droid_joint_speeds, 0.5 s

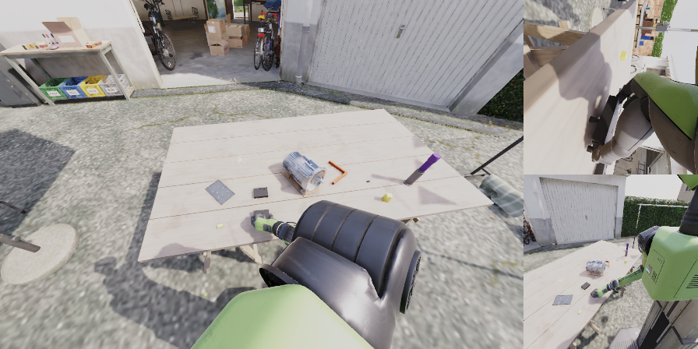R joints -28 24 86 5 -45, 364 -348 26, 63 -55 -55, 66 75 0, 50, tips 15 2 125, 15 90 125, 6 44 67, -10 40 59. Torso joints 821. Base. Head -48 50. Camera 102 -58 812, 43 -48 -77, -74 -67 0

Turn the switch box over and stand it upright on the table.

[-0.06, 0.07, 0.14, -0.07, 0.08, 0.63, 0.000, 0.000, 0.000, 0.000, 0.000, 0.000, 0.000, 0.002, -0.003, -0.001, 0.004, -0.004, 0.000, 0.000, 0.000, 0.000, 0.00, 0.00]
